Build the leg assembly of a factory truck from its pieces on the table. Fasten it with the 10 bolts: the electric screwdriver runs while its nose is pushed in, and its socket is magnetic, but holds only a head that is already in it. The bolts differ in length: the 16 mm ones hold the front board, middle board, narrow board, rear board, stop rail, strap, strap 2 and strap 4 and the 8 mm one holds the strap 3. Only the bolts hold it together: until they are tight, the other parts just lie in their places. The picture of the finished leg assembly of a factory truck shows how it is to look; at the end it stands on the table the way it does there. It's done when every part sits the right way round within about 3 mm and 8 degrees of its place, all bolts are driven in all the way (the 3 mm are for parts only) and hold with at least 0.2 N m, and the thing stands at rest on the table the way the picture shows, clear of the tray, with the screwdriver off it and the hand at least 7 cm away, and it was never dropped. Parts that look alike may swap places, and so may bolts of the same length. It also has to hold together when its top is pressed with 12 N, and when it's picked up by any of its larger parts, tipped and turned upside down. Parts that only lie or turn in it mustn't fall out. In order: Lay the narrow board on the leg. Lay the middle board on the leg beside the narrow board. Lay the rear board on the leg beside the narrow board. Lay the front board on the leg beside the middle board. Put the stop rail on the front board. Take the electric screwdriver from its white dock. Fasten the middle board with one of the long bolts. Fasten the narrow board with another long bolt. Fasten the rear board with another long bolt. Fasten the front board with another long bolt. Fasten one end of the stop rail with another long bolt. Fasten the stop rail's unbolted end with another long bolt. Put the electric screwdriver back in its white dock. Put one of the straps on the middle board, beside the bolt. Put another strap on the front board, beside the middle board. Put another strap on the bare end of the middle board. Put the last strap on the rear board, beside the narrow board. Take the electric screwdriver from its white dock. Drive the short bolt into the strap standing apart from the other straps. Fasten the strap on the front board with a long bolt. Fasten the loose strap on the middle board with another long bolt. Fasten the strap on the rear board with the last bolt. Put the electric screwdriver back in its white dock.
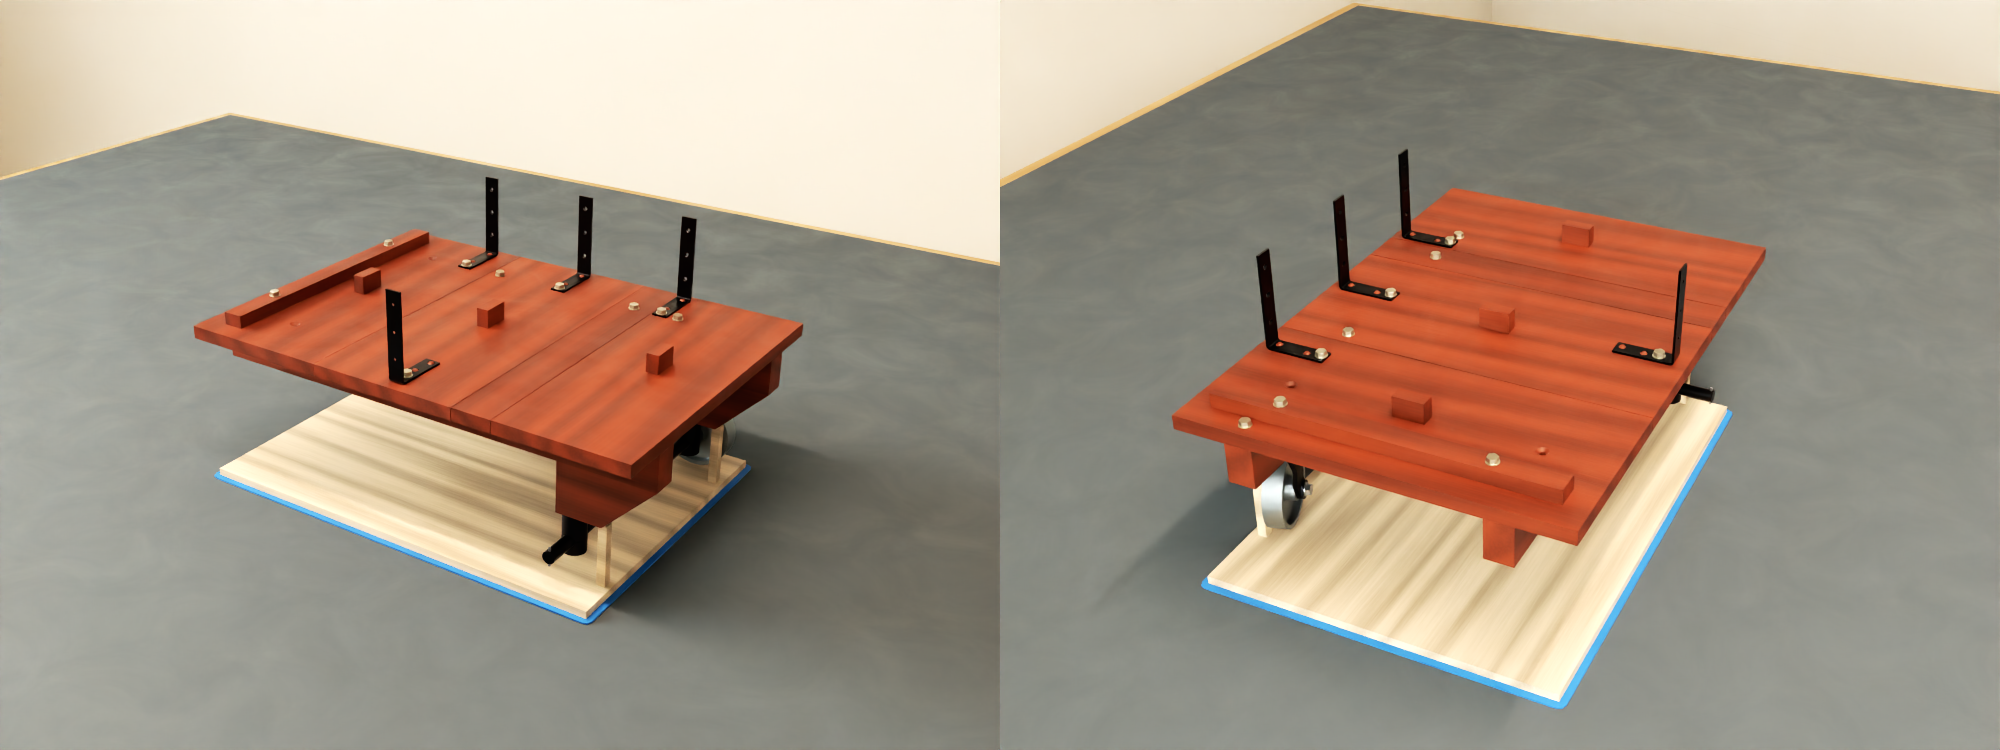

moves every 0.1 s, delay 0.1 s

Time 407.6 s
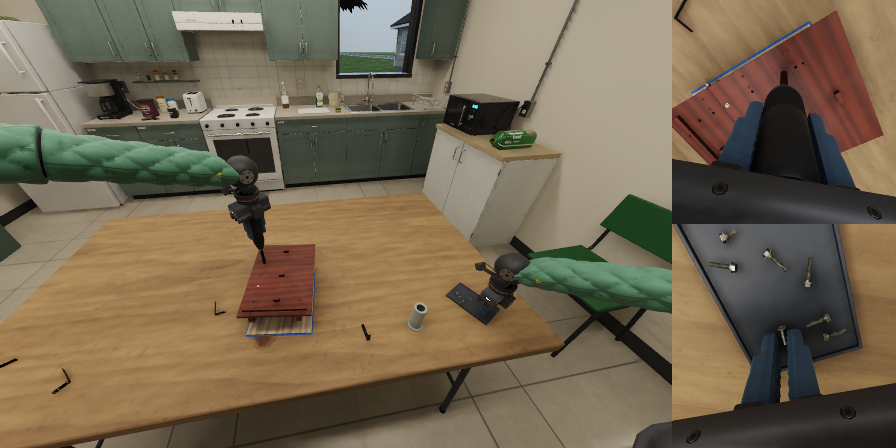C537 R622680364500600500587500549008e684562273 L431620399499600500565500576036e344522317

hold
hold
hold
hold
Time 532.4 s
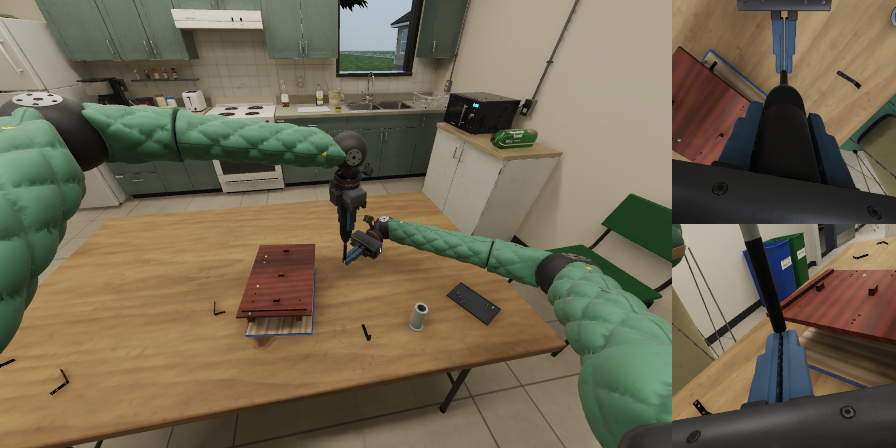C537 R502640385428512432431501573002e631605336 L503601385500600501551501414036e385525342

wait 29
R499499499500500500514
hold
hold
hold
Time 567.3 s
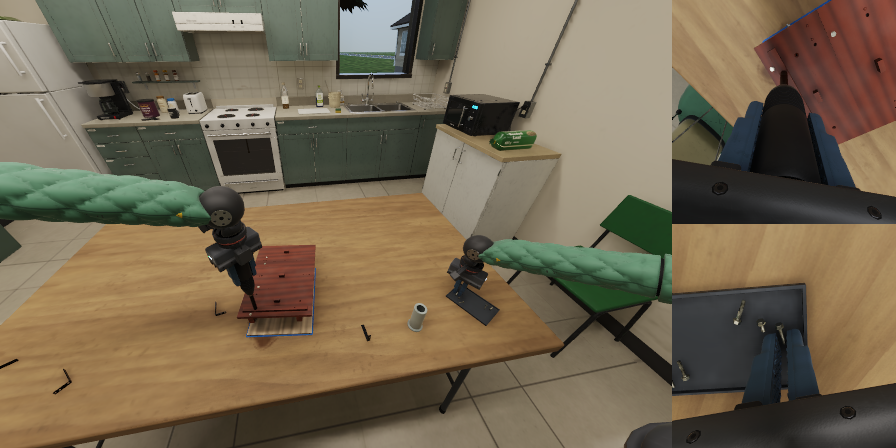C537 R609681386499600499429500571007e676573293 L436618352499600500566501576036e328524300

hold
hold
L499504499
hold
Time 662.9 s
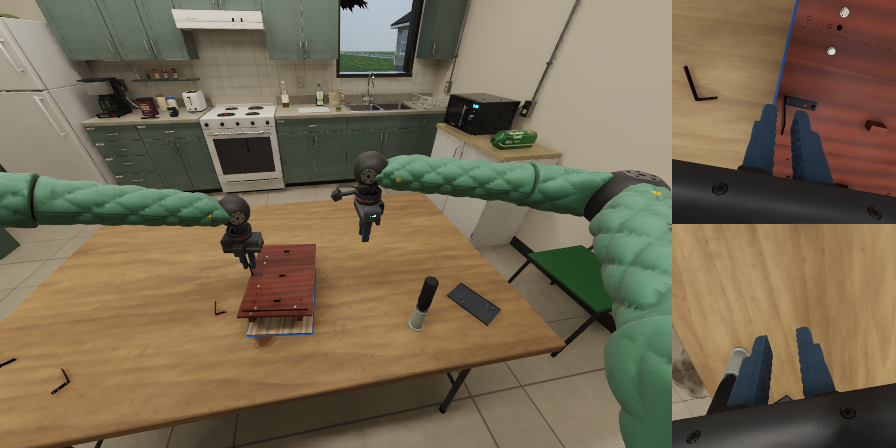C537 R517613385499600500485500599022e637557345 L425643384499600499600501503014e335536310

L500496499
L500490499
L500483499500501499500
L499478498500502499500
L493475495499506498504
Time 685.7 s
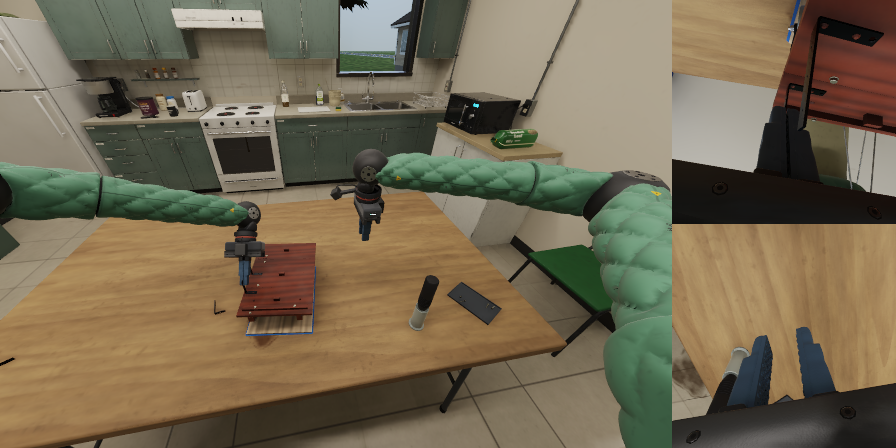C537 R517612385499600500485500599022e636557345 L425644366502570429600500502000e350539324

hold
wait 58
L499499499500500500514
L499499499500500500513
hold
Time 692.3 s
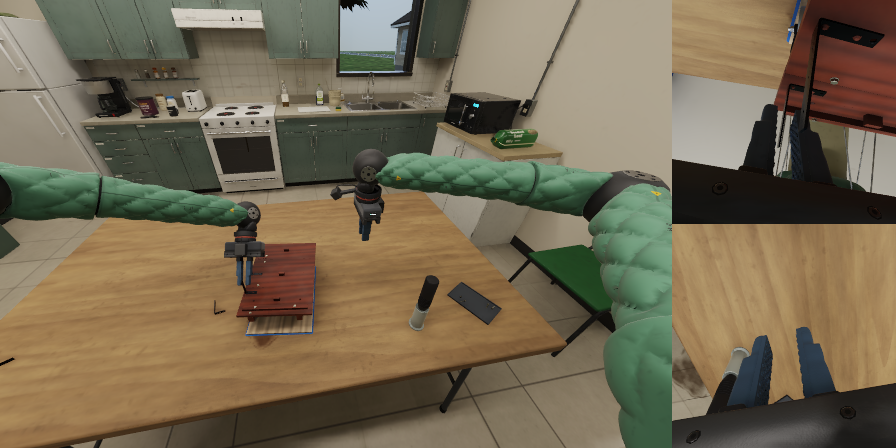C537 R517612385499600500485500599022e637557345 L425643366502570429600500502013e350539324

L499482507
L497479508500499500506
L487477513499496500500
L475478518497494499512
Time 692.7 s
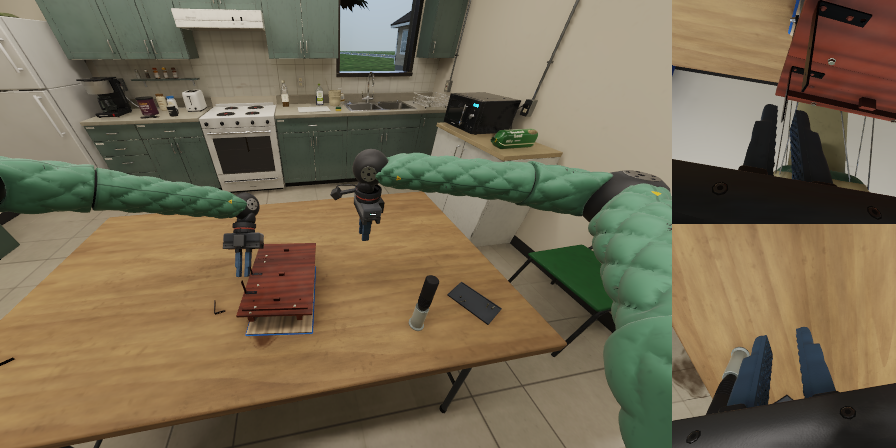C537 R517612385499600500485500599022e636557345 L423635371503570428600500505019e349535323

L463488519497493499500
L456500519496492499505e496512499
L453510517496492499500
L454517515496492499504
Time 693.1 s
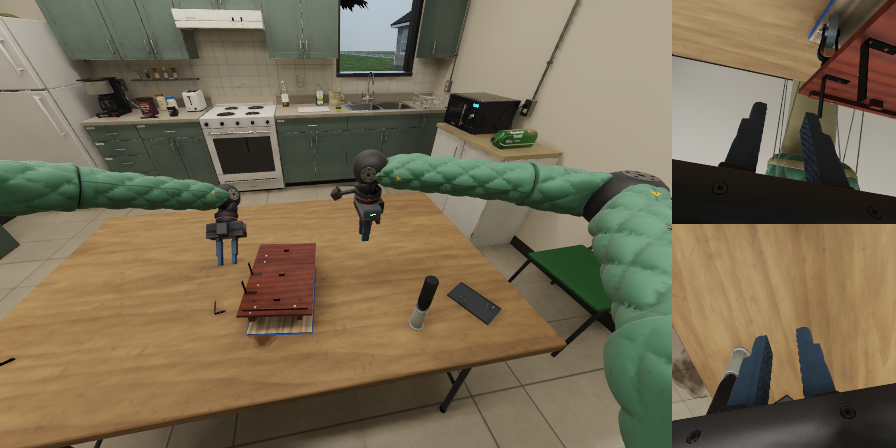C537 R517613385499600500485500599022e637558345 L406635379513566426599499516030e345539320

L458525511496492500500
L462530511497493500507
L468536508497493500500
L475540504496493500504e512537512
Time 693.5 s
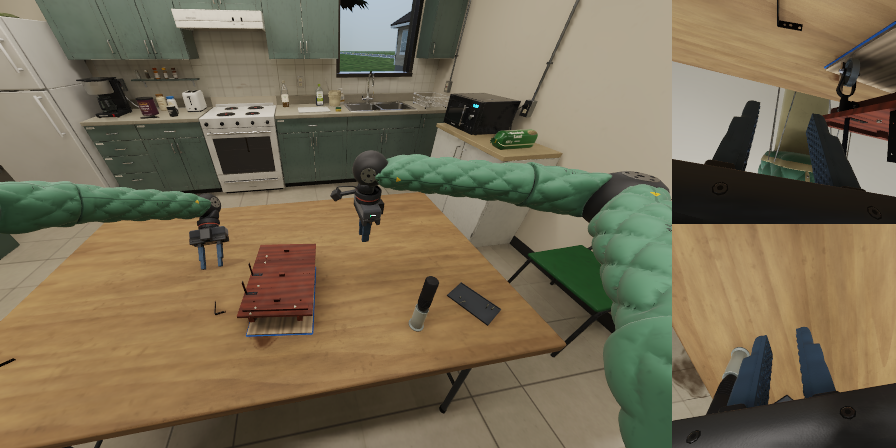C537 R517613385500600500485500599022e637558345 L390647384522561424596499527041e344550320

L484542498496493500500
L493537494497495500500
L498527492499497500500
L502517492
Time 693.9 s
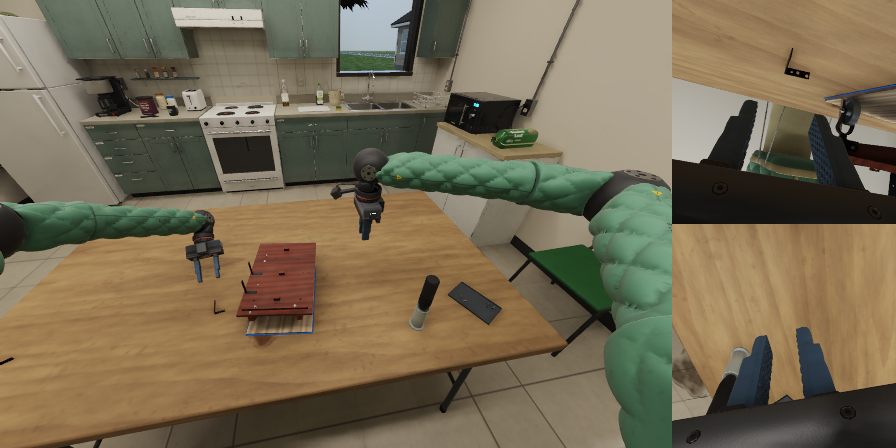C537 R517612385500600500485500599022e637557345 L386662383528557423594501534045e345559321

L502507494
hold
L500499499
hold
hold
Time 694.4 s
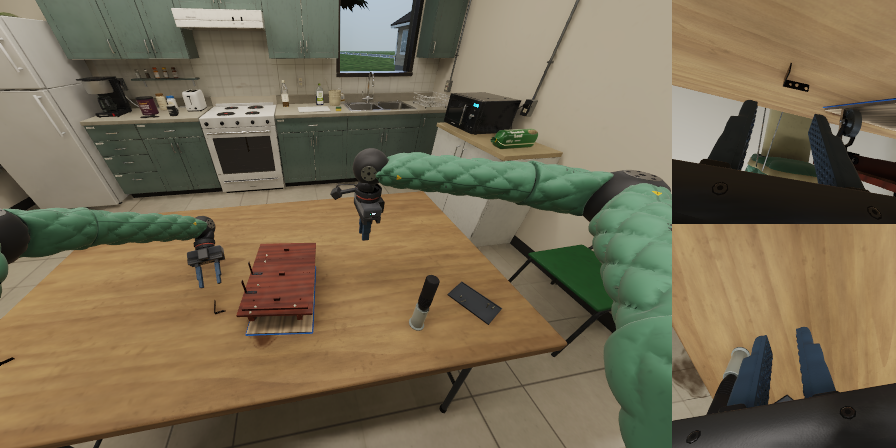C537 R517612385500600500485500599022e637557345 L386664382528558423594500534045e345560321

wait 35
L500499498500500500493
L502502495
L504507490500500500482
L505513484e504510503
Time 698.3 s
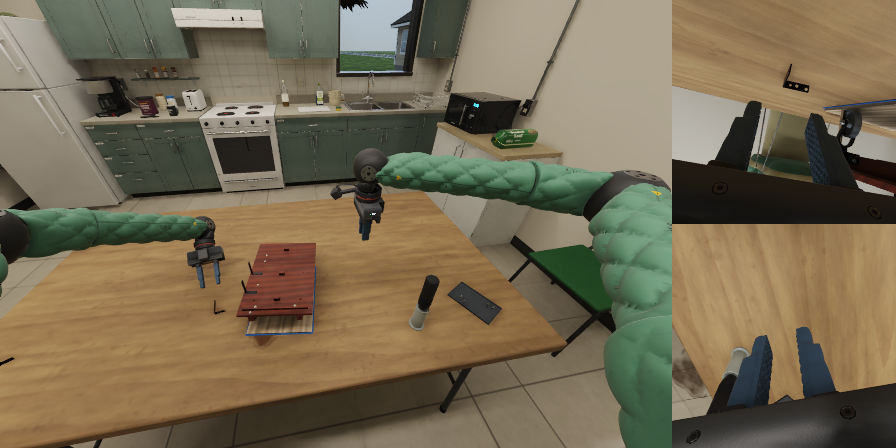C537 R517612385499600500485500599022e637557345 L387665381528558423594500534029e344561320

L505517479500500500493
L506517480
L506515483500500500497e501518499
L505512489
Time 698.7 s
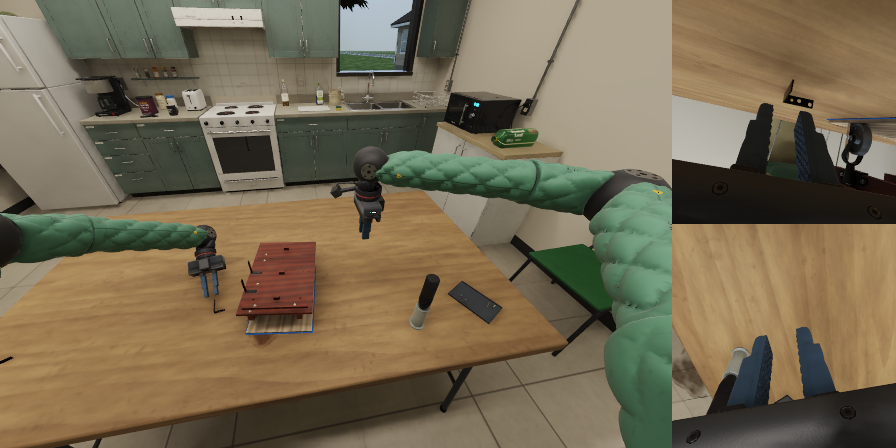C537 R517611385499600500485500599022e637557345 L389671374528558423594501534017e342563318

L503509492
L501505495
hold
hold
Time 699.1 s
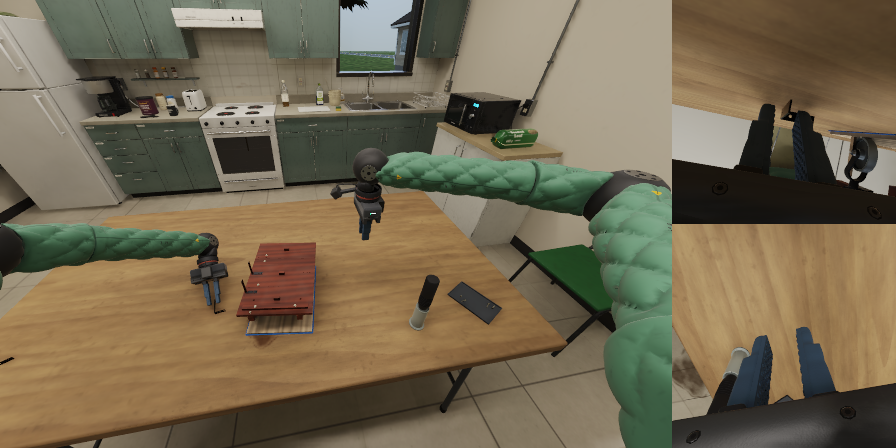C537 R517611385500600500485500599022e637557345 L390676371528558423594500534017e342565317

L501498499500500500483
hold
hold
hold
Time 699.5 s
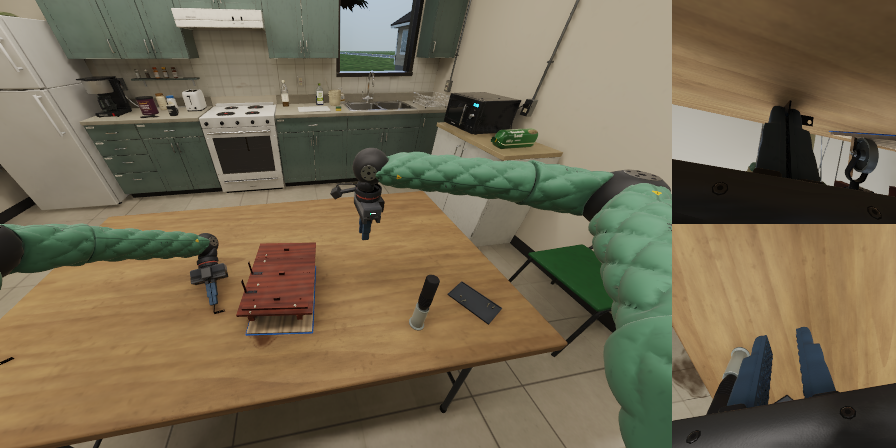C537 R517611385500600500485500599022e637557345 L390676371528558423594500534000e342565318

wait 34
R503497499 L500496499
R509494501 L500490499
R519489502 L500483499501501499500
R530484503 L501478499503503496500
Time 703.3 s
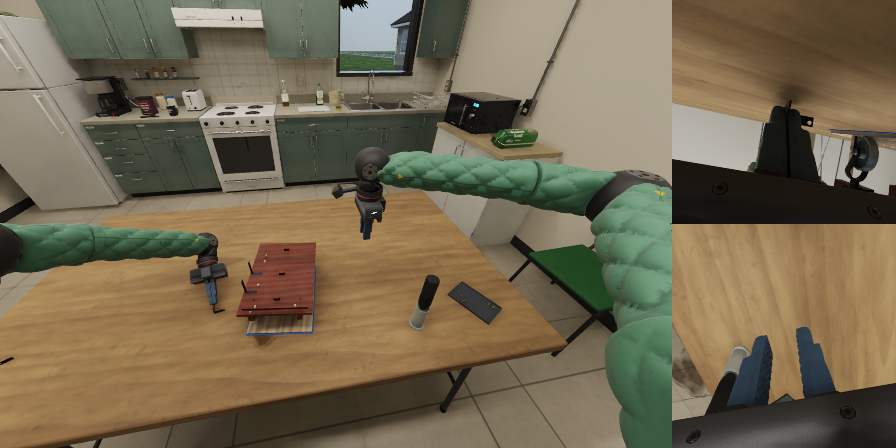C537 R519610385500600500485500599022e640556343 L390674371528558423594500534000e341563316

R536486504 L502474499505508491500
R534497504 L504469500507513486500
R524508503 L507465502509516482500
R511513502e502504498 L510463502510519480500
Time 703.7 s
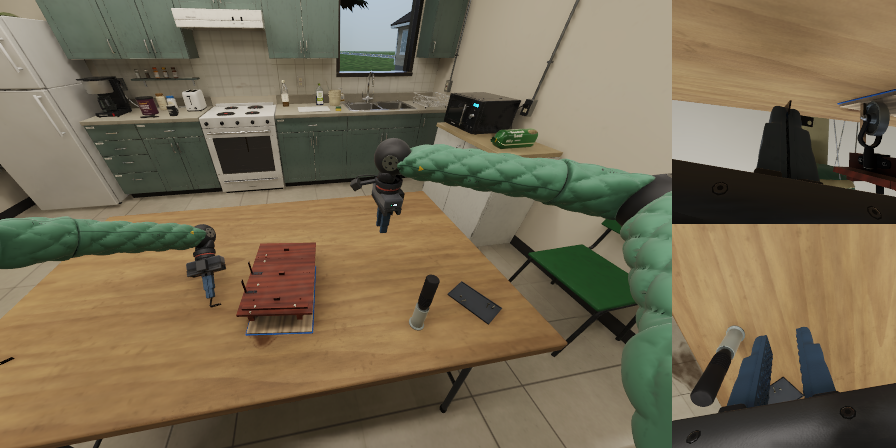C537 R533607388499600500485500599022e648556335 L391662371526560424596483520000e336559313

R502512500 L512462501511520479500
R499505499 L515463502511521479500e500492500
L518464502511521478500
L523465502510522478500
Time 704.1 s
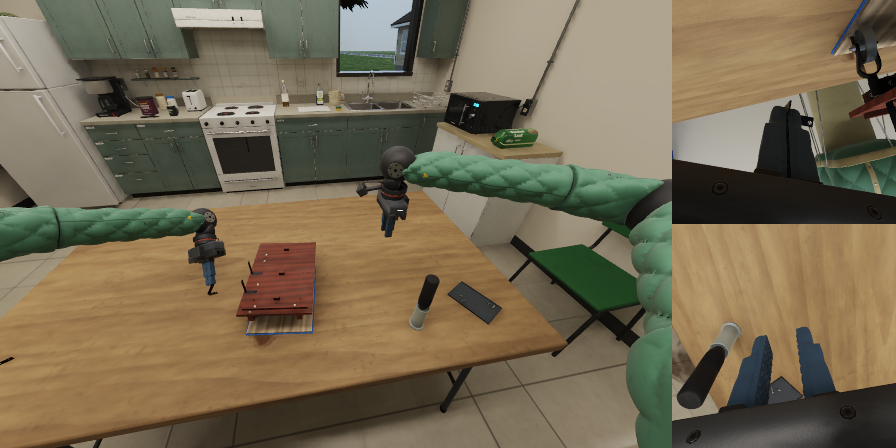C537 R534611388500600500485500599022e649557334 L397647372523564427588454487000e334553310

L524467503509522479500
L527470505509522479500e511498512
L530472505509522479500
L532473505509523479500
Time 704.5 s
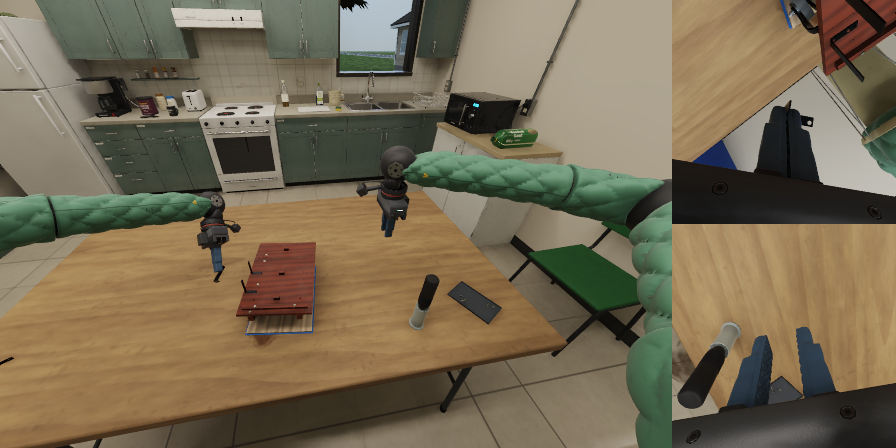C537 R534612388499600500485500599022e649557334 L407635374520567429561435455000e335552312

L533477504509523480500
L534478505509523480500
L535480505508523480500
L536482505507524480500e522506521
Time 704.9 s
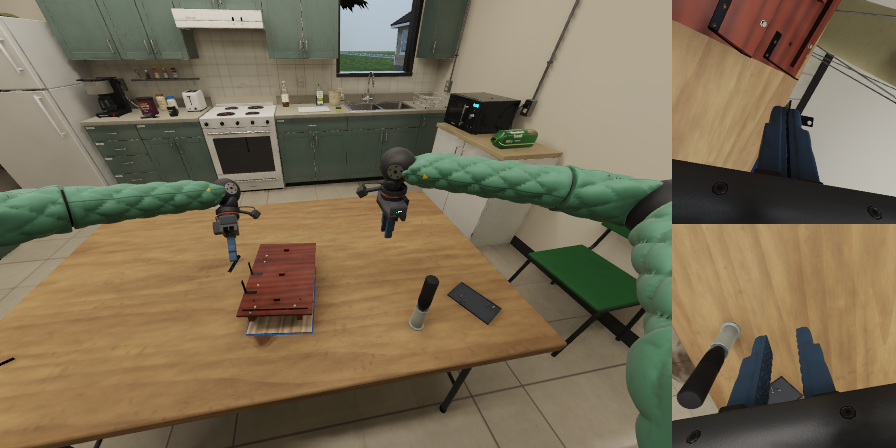C537 R534612388499600500485500599022e649557334 L421626377516571432522430432000e339553316

L537485506507524481500
L537486506508524481500
L538488506507525481500
L538490506507524481500e528510523
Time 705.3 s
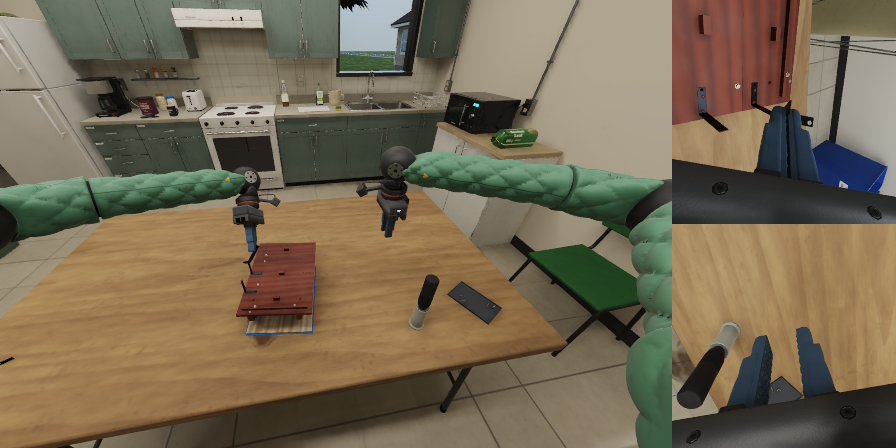C537 R534611388499600500485500599022e649557334 L436619379513574434477438425000e347555323

L539493506506525481500
L538496505506525482500
L540500505506526482500
L539503506506526482500e534516522
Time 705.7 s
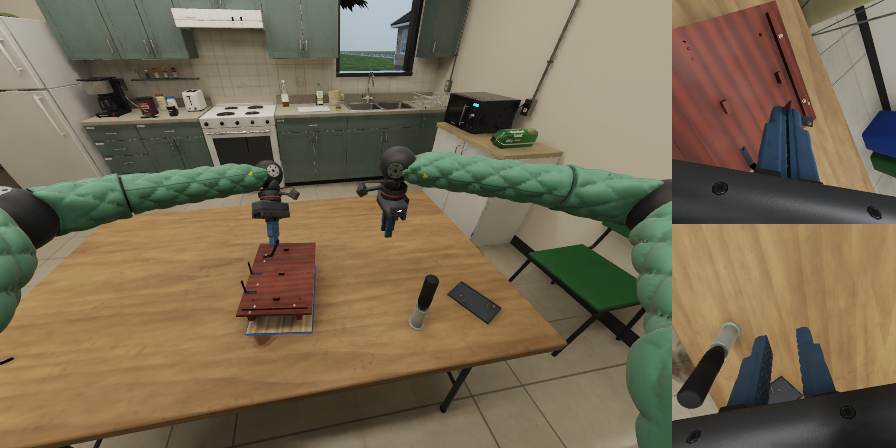C537 R534612388499600500485500599022e648557334 L453617382509577437437455437000e358559331

L538508505505526482500
L536513505505526482500
L530519505505526483500
L524527503505526483500e529525512
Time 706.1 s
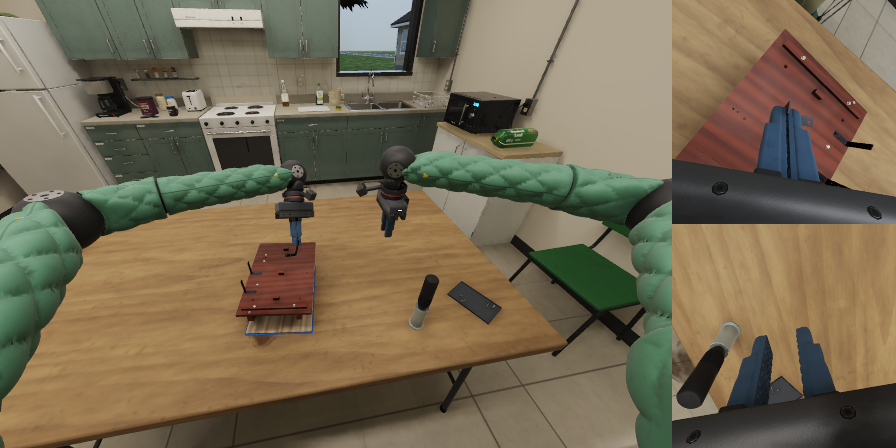C537 R534611388499600500485500599022e648556334 L468622385505579439409479464000e370566338

Re496502504 L515530502504523485500
L507531500503519488500e516522505
L501528499502512493500
L499517500502506496500
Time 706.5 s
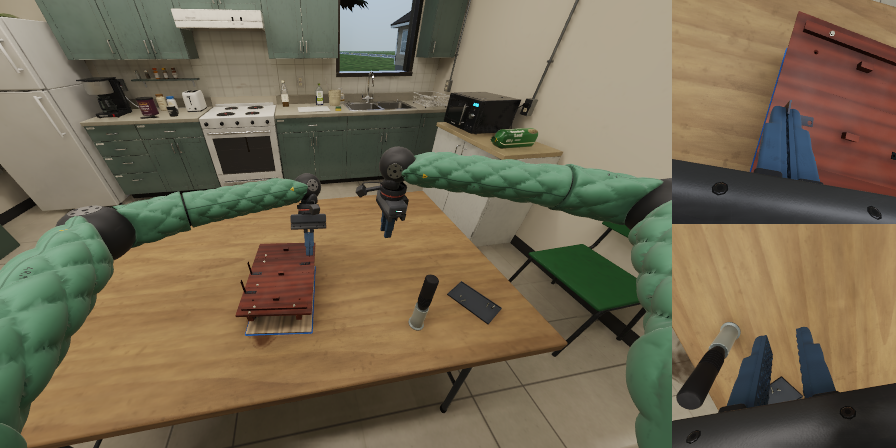C537 R534611388499600500485500599022e648556334 L474635386503581442400499494000e374574339

L499514499
L500505499500500500500
hold
L499498499
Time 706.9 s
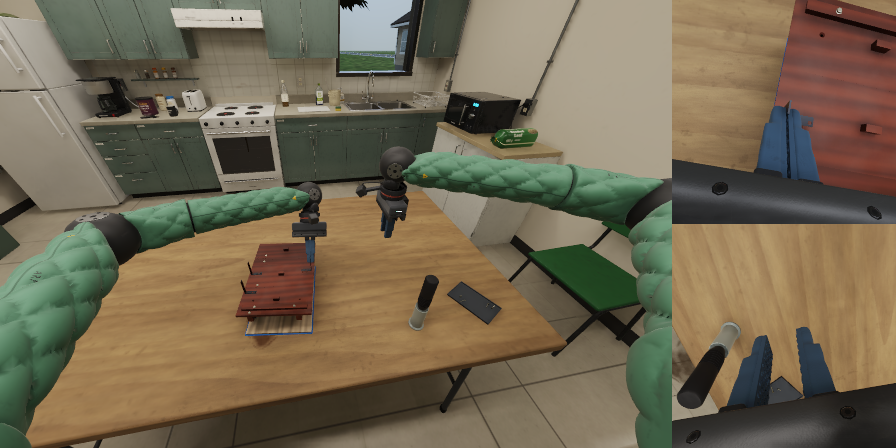C537 R534612388499600500485500599022e648556334 L474640386502581442400501497000e375577339

R499499499
hold
hold
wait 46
L499501499
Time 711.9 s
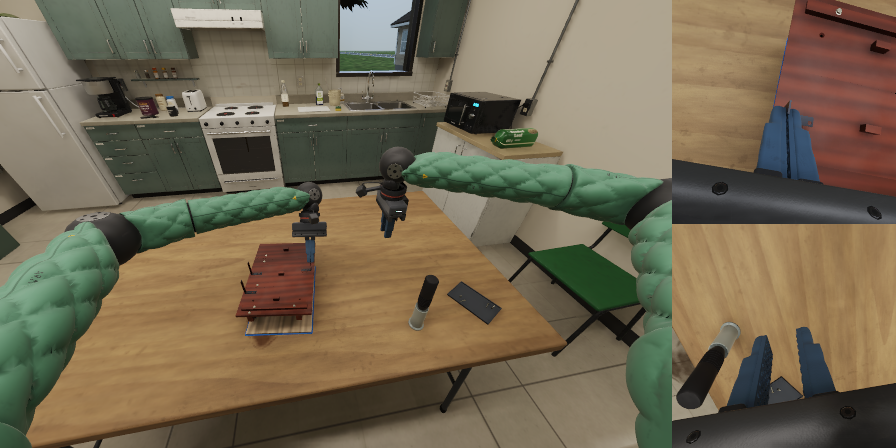C537 R534612388499600500485500599022e648556334 L474640386502582442400500497000e375577339

L500504498
L499504498500501500500
L499502499
L499501499
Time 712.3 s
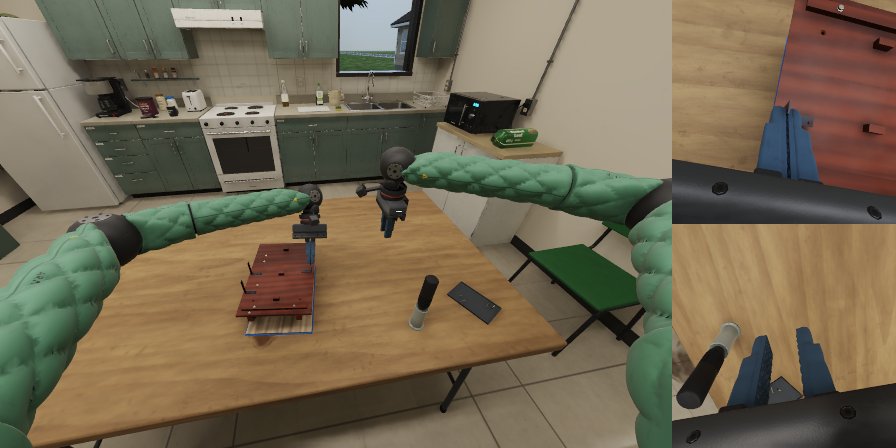C537 R534612388499600500485500599022e648556334 L474642386502581442400500498000e375578339

L500501499
L499501499
L499501499
hold
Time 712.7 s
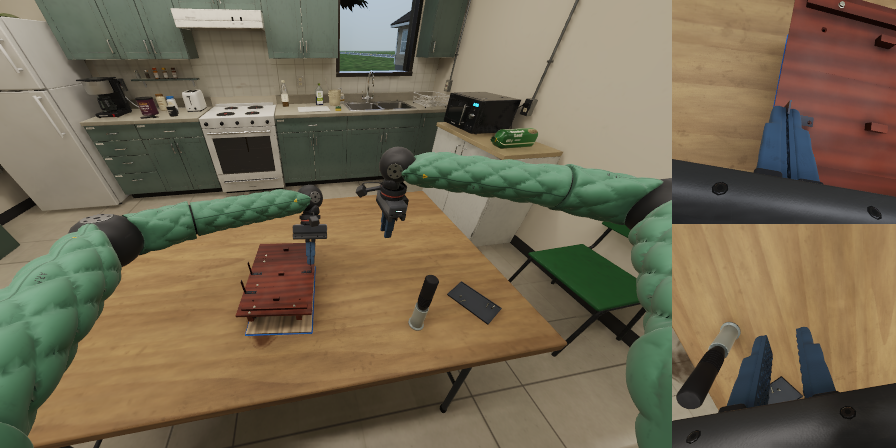C537 R534612388499600500485500599022e648556334 L474643387502581442400500498000e375578339

L499499498
L500499497
hold
L500499499
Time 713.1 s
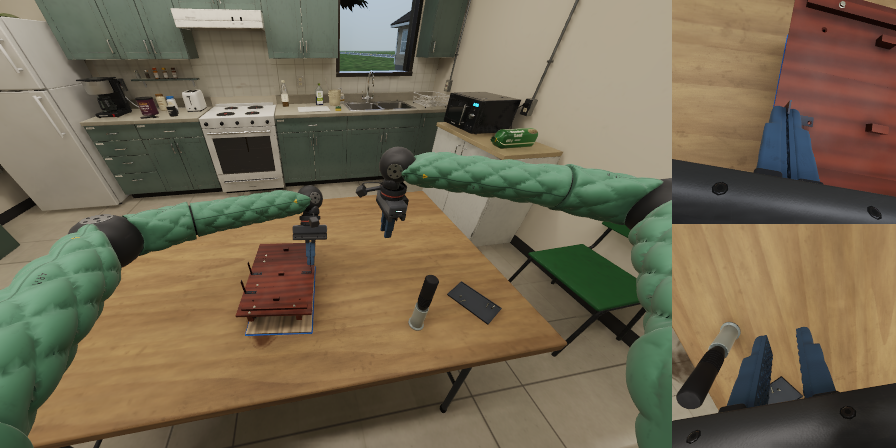C537 R534612388499600500485500599022e648556334 L474643386502582442400500498000e375578339

L500499500
L499500499
hold
hold
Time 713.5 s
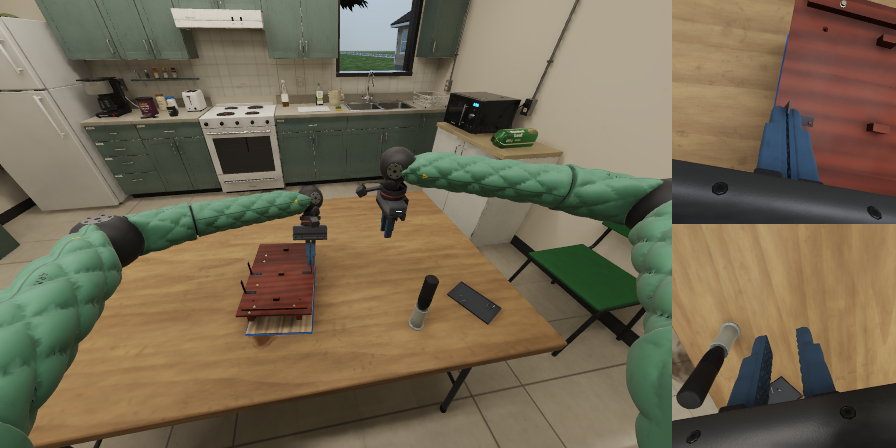C537 R534612388499600500485500599022e648556334 L474643386502581442400500498000e376578339

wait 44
L499499499500500500514
L499499499501500500513
hold
hold
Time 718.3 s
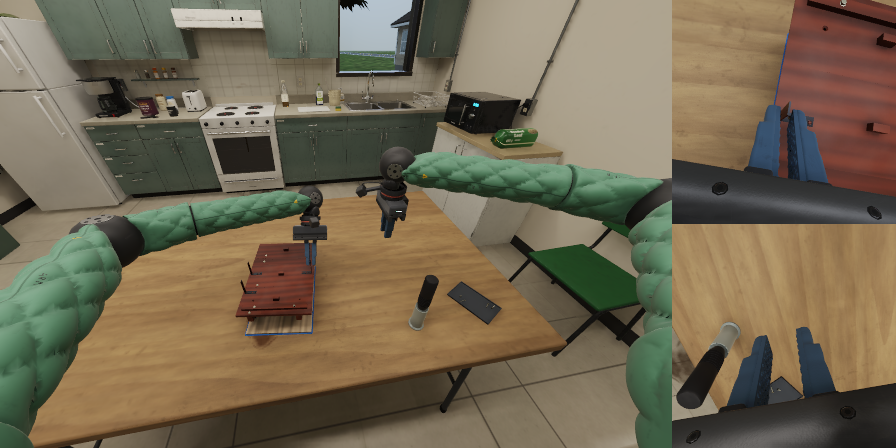C537 R534612388499600500485500599022e648556334 L474643386502582443400500498013e375578339

L500495499
L500489501
L499483503500499500500
L497478505500498501500
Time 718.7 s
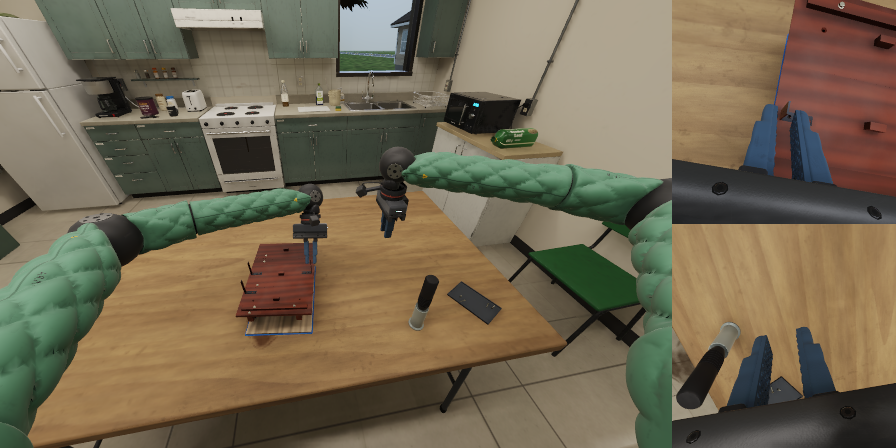C537 R534612388499600500485500599022e648556334 L474640387502582443400500497013e375577339

L490474505500496504504e504478505
Re496505504 L479469503500494508500e497462504
L466471499500491511504
L454479493501489512500e477476490
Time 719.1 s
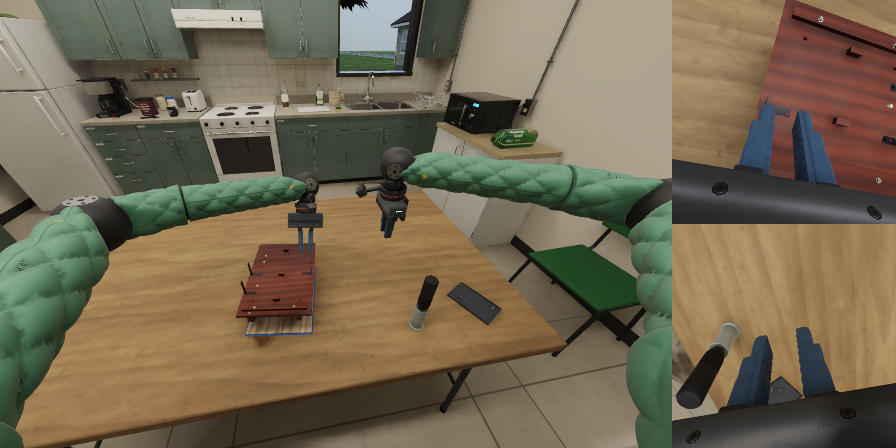C537 R534611388499600500485500599022e648556334 L466628389498582443401490489021e371562339

L448486489501489512500e474471486
Re496504504 L445491485501489513500e474466485
L445495484501488513505
L447498485501488513500e475489482
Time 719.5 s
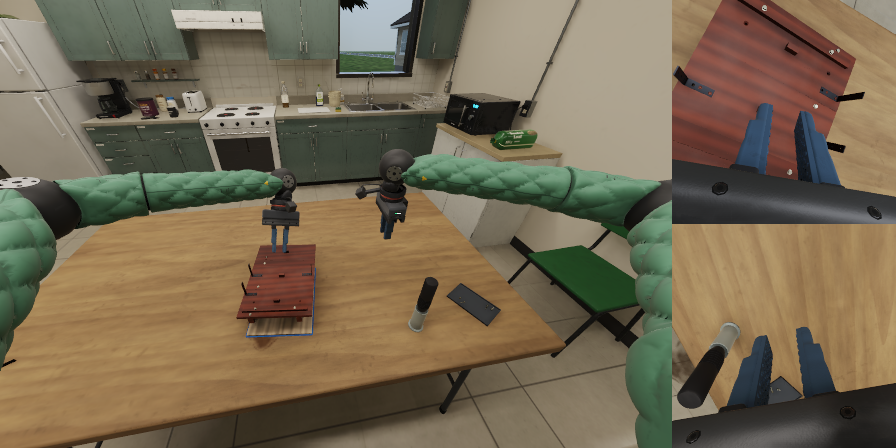C537 R534612388500600500485500599022e648557335 L445626384493582443408473472026e357552331

Re496500504 L447496487502489513500
L445499484502489513500
L445498483502489513504
L445502482502489513500
